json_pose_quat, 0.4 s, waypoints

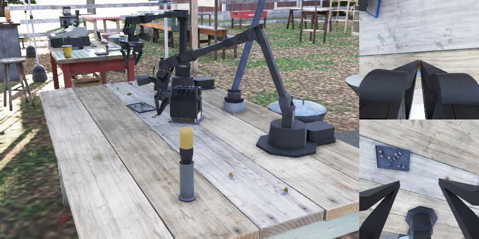R 387 -351 210, 4 0 -100, 35 -94 1, 66. L 422 123 82, 22 -11 -97, 18 98 -7, 2. Camera 897 1484 525, -36 -88 -31, -92 39 -2
{"right": {"position": [0.387, -0.351, 0.210], "rotation": [0.001, 0.984, 0.180, 0.018], "gripper": 0.066}, "left": {"position": [0.422, 0.123, 0.082], "rotation": [0.115, 0.085, 0.989, -0.047], "gripper": 0.002}}

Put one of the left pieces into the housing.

{"left": {"position": [0.400, 0.103, 0.136], "rotation": [0.109, -0.179, 0.973, -0.100], "gripper": 0.000}}
